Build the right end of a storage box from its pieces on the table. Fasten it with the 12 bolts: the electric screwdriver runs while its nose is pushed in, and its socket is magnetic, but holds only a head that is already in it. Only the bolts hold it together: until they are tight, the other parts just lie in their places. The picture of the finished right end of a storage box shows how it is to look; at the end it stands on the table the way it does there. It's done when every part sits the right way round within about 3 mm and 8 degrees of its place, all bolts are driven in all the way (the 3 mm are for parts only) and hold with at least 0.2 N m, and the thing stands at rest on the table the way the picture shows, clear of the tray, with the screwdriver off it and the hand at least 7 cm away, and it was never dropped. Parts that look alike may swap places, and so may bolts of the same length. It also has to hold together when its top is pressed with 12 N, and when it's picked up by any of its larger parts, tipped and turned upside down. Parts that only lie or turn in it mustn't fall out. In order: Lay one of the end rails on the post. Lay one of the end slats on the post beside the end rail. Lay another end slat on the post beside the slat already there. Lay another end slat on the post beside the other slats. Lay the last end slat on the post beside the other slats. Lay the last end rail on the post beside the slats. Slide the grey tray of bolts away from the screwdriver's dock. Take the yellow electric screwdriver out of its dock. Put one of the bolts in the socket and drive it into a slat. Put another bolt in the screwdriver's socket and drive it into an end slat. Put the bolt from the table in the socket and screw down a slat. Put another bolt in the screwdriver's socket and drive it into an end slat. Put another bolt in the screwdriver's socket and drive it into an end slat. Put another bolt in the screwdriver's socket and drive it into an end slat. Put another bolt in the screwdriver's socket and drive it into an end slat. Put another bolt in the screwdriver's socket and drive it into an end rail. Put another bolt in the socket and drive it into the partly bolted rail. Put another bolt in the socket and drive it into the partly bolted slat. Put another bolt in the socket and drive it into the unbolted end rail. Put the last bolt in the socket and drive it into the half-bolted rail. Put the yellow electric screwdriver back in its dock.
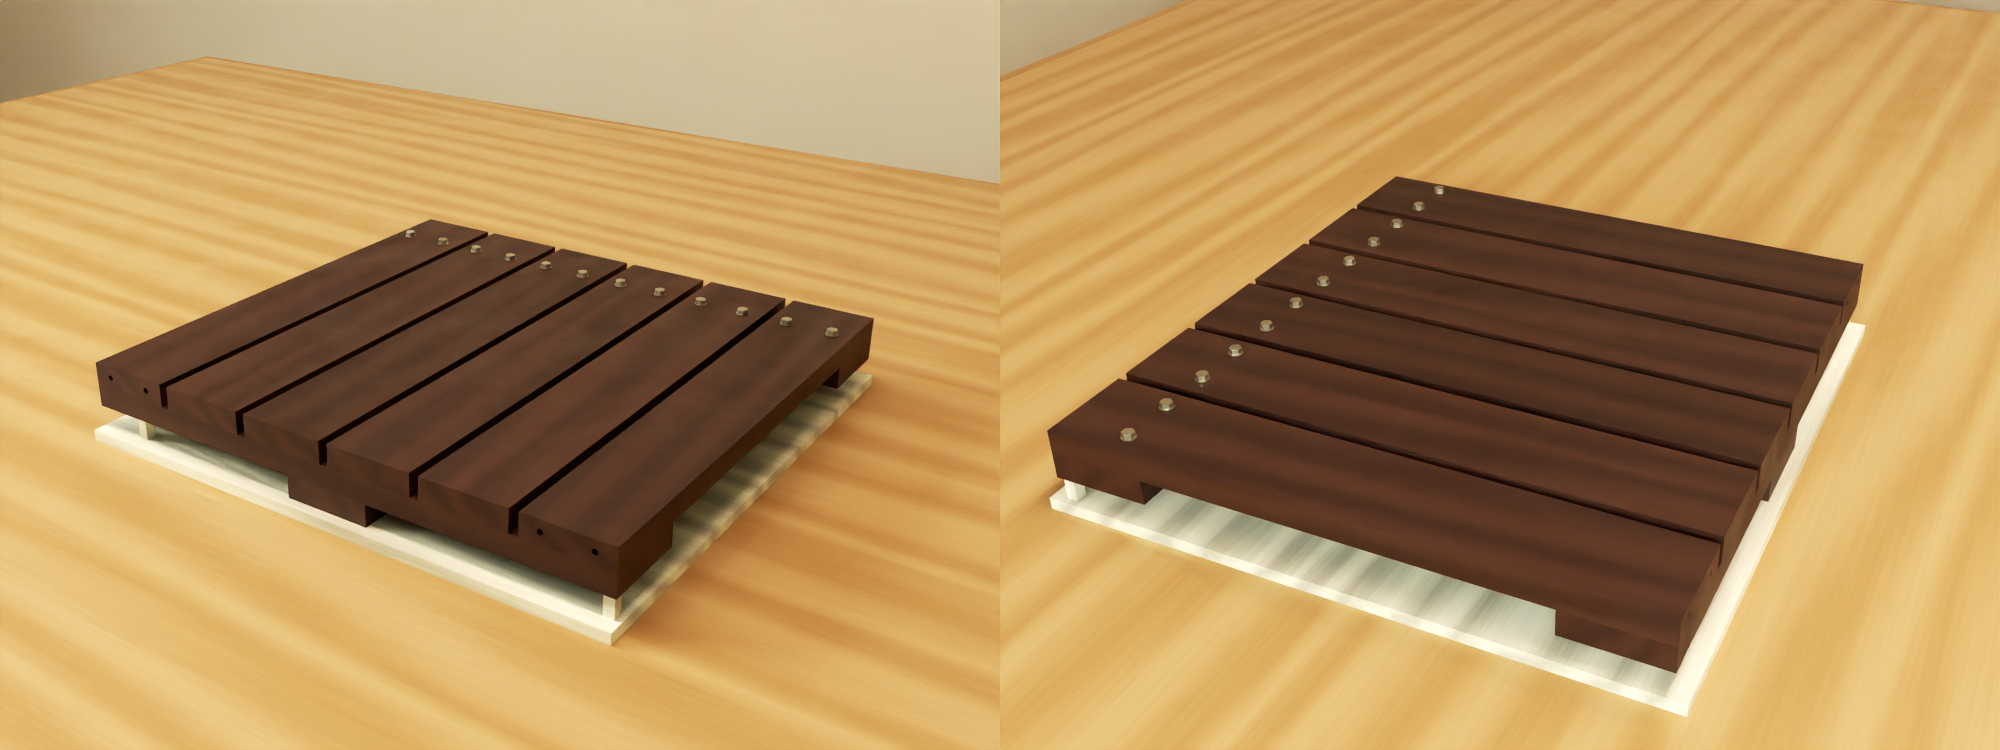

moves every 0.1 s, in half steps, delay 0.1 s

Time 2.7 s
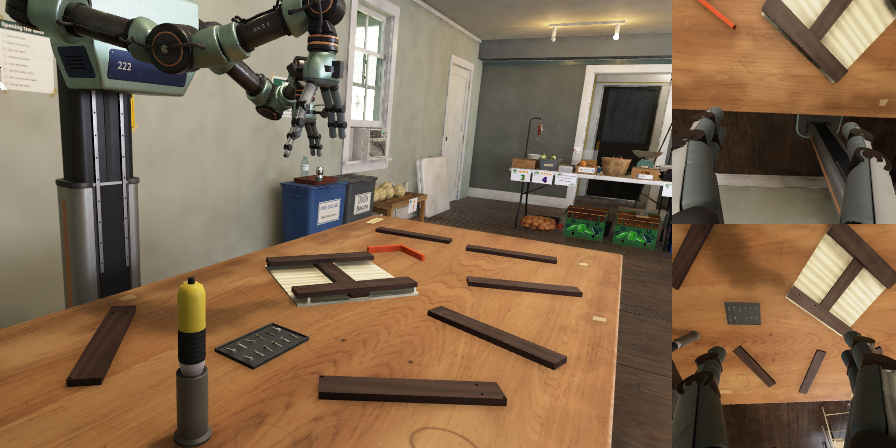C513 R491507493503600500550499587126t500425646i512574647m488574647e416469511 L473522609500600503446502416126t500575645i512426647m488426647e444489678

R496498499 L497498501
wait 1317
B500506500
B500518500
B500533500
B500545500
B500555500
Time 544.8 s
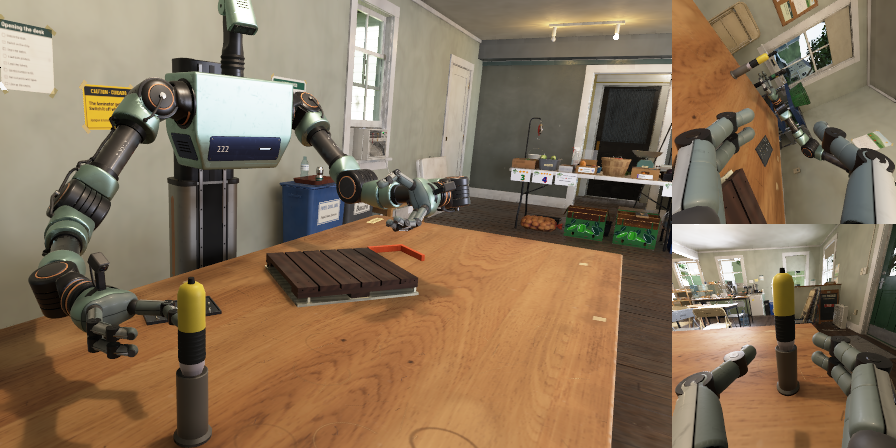C513 R443573401583503444444496417062t500460645i512539647m488539647e365554504 L530541503426507434462414534065t500542645i512460647m488459646e518546594

R523498487
R534496477
R541494474
R542494473
R538498479
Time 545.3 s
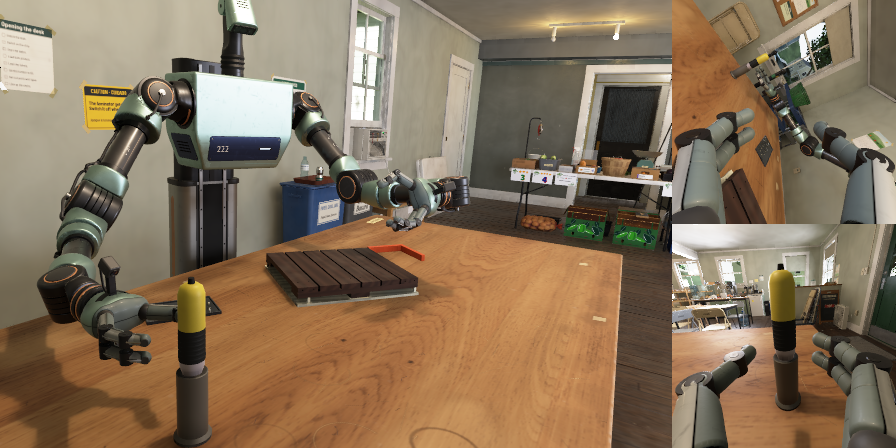C513 R450572396583503444444496417062t500460645i512539647m488539647e375553500 L530541503426507433462414533065t500542645i512460647m488459646e518546594

R530496484
R521496490
R513496494
R508496498
hold
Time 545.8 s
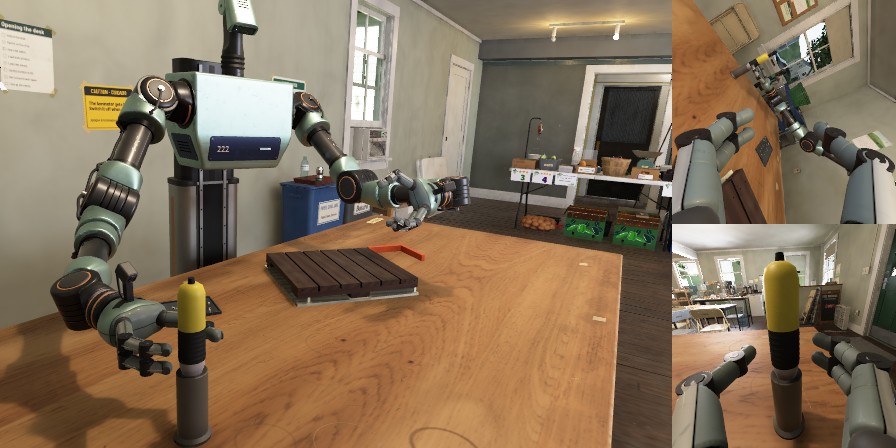C513 R457572391583503444444496417062t500460645i512539647m488539647e385550496 L530541503426507434462414534065t500542645i512460647m488459646e518546594

hold
Rt500502500i500498500m500498500
Rt500505500i500495500m500495500
hold
Rt500505500i500495500m500495500
Rt500505500i500495500m500495500
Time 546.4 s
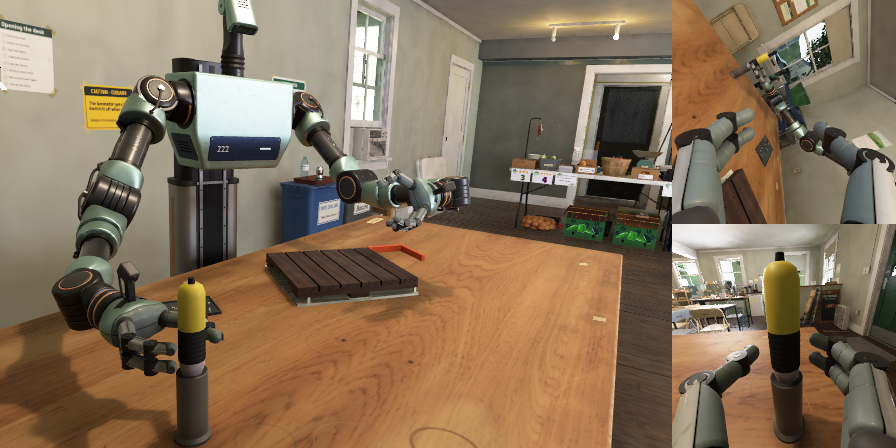C513 R458572391583503444444496417053t500465645i512535647m488535647e386549495 L530541503426507434462414534065t500542645i512460647m488459646e518546594

Rt500505500i500495500m500495500
Rt500505500i500495500m500495500
Rt500505500i500495500m500495500
Rt500505500i500495500m500495500
Rt500505500i500495500m500495500
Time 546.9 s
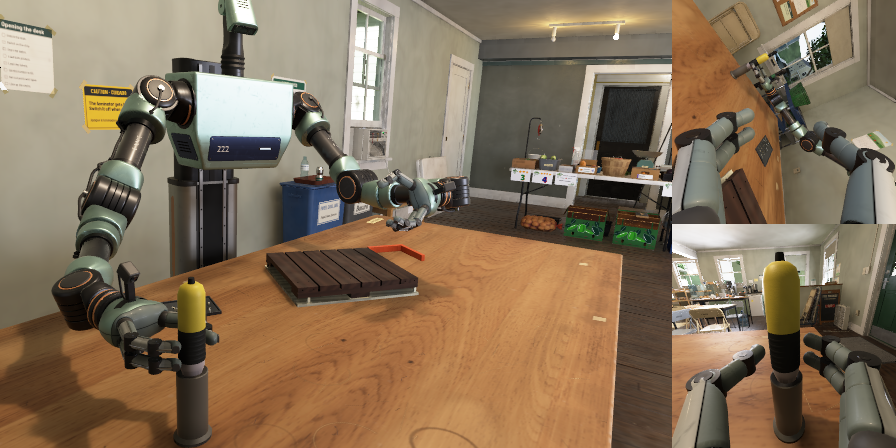C513 R458572391583503444444496417039t500472645i512528647m488528647e386549495 L530541503426507434462414534065t500542645i512460647m488459646e518546594

Rt500505500i500495500m500495500
Rt500505500i500495500m500495500
Rt500505500i500495500m500495500
Rt500501500i500499500m500499500
Rt500509497i500492498m500492498
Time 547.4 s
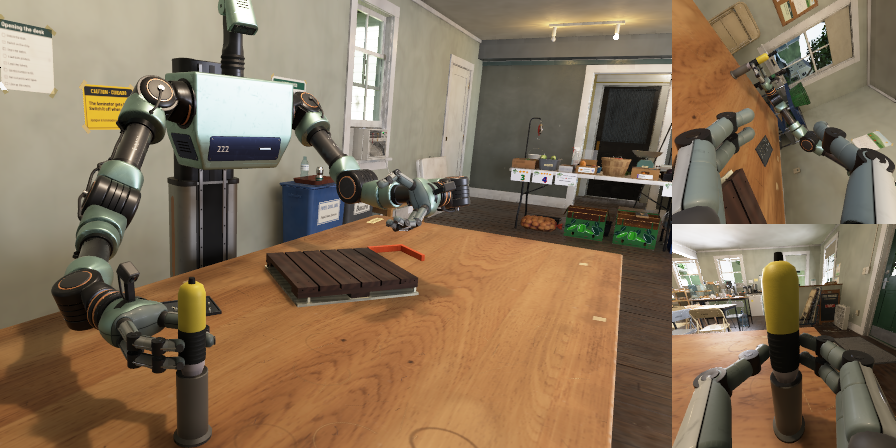C513 R457572391583503444444496417030t500477646i512524647m488524647e386549495 L530541503426507434462414534065t500542645i512460647m488459646e518546594

Rt500518493i500486495m500486495
Rt500522490i500482493m500482493
Ri500483494m500483494
Rt500522491i500483494m500482494
hold
